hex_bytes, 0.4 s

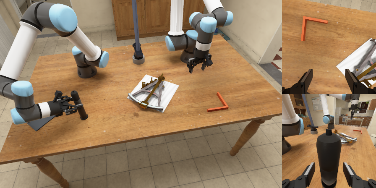R -382 724 644, 71 36 60, 64 0 -76, 67. L 315 662 832, 0 100 0, -94 0 -33, 76. Camera 1625, -2 72 69, 100 3 0

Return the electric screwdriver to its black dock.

80980264B8008008002B78008008008008008001C9
